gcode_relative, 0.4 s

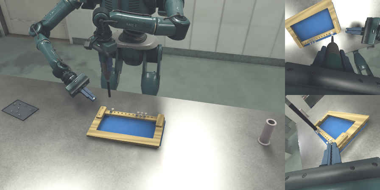R 471 -51 77, 32 86 -40, 83 -46 -32, 2. L 476 33 260, -1 1 -100, -55 -83 0, 36. Base. Camera 1361 393 832, -77 -18 -61, -23 97 0

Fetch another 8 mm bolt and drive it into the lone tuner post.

T1 G91 G1 X-5.3 Y48.7 Z2.2 A-0.1 B-17.9 C6.1 S0.0
T2 G91 G1 X0.7 Y0.2 Z-1.7 A0.2 B0.0 C20.4 S0.7
